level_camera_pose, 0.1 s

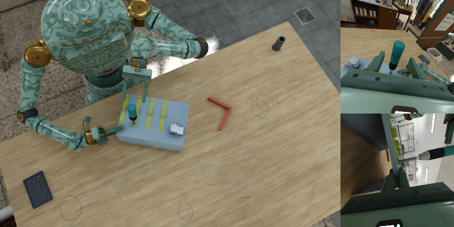R -230 1256 346, 96 0 28, 0 -100 0, 12. L -145 1036 410, -16 36 -92, -99 -9 13, 66. Base. Camera 1384, 0 95 32, 100 0 0
R442814336596500528500400500012 L464759353484536408401491513066 B500500500

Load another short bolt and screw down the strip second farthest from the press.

R443814337596500528500400500000 L464759352
